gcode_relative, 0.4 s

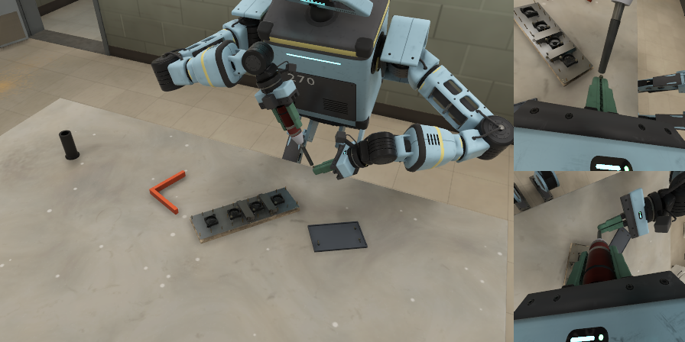R 382 17 243, 0 50 -87, 17 86 49, 36. L 380 108 107, 1 -79 -61, -100 -1 0, 2. Base. Camera 1352 357 921, -70 -32 -64, -42 91 0

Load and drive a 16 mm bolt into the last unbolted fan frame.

T1 G91 G1 X0.0 Y0.0 Z0.0 A0.0 B0.0 C0.0 S26.7
T2 G91 G1 X1.3 Y-3.8 Z6.6 A0.0 B0.0 C0.0 S0.0
